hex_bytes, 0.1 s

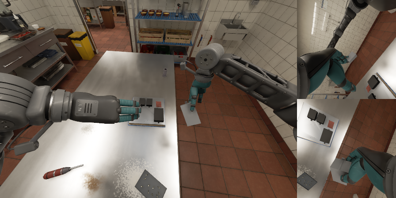R 202 389 248, -15 67 -72, 35 72 60, 32, tips 16 22 124, 23 69 125, 7 69 125, -10 43 56. L -84 277 158, 26 82 51, -96 19 19, 84, tips 15 3 124, 21 -97 125, 4 -96 125, -12 -97 122. Base. Head 0 52. Camera 1483, 0 79 61, 100 0 0

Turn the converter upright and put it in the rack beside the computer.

8A079B82688D8A1817D0B7FC80C8008008008008008008008008008008267947CD8087FB8D12058007F280280080080080080080080080E801800800800800800
